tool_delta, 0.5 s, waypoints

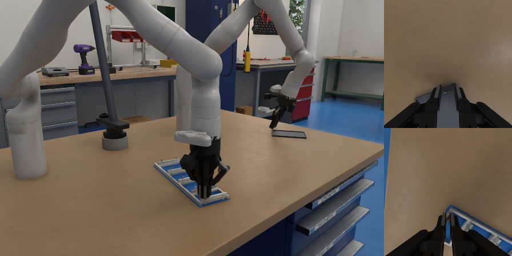R 34 360 740, 1 100 1, -86 0 51, 6. L 384 363 1434, -29 94 19, 54 0 84, 25. Camera 408, 0 26 96, 100 -1 0

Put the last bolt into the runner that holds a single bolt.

R499505502501501570494 L500500500
